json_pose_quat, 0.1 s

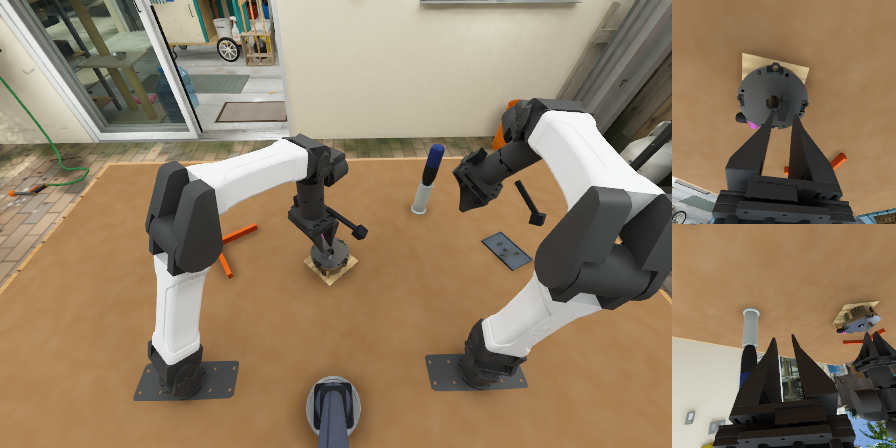R 371 -324 942, 31 39 -87, -78 63 0, 21. L 324 11 858, 0 2 -100, -68 73 1, 25. Camera -82 -2 1403, 66 -2 -75, -3 -100 0
{"right": {"position": [0.371, -0.324, 0.942], "rotation": [0.232, -0.416, 0.872, 0.112], "gripper": 0.021}, "left": {"position": [0.324, 0.011, 0.858], "rotation": [0.004, -0.364, 0.931, 0.007], "gripper": 0.025}}

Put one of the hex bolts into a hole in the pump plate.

{"right": {"rotation": [0.231, -0.416, 0.872, 0.112]}, "left": {"position": [0.325, 0.011, 0.863], "rotation": [0.004, -0.364, 0.931, 0.005]}}
